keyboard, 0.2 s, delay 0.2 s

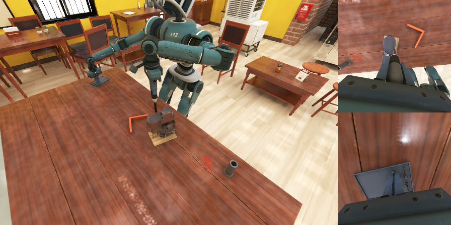R -627 751 1152, 0 100 0, -53 0 -85, 3. L -73 432 600, 0 100 -1, -37 1 93, 30. Base. Camera 766, 0 70 72, 100 -1 0

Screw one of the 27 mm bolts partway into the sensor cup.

R> x3 L> f6 w1 x30
